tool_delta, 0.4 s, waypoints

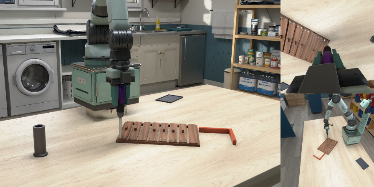R -69 326 1209, -1 100 0, -83 0 -55, 35. Camera 1243, 0 24 97, 100 -1 0

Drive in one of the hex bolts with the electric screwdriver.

R499499505500500500465
